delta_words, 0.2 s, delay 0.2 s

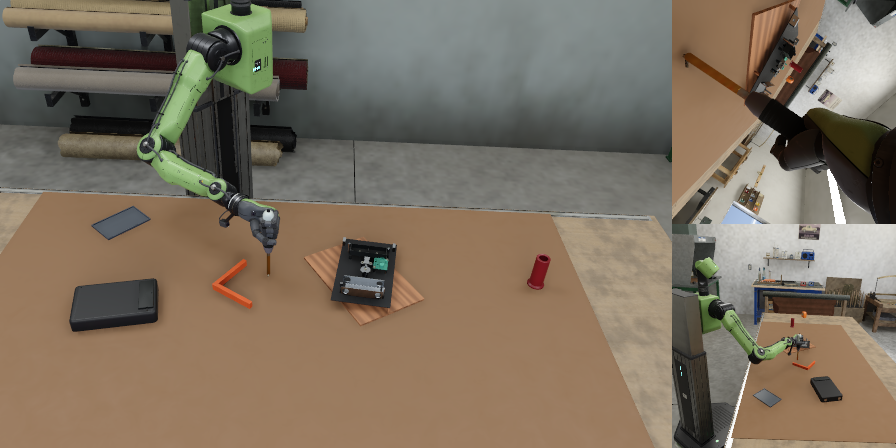R -130 1020 1271, 21 6 -98, 98 5 21, 0, tips 35 64 102, 20 38 66, 6 37 66, -9 36 59. Base. Camera 1953, 3 60 80, 100 -4 0

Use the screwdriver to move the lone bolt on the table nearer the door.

R right 2 down 2 away 9 tipaway 1 ccw 1t500501500i500506492m499511494r499508494 B500500500
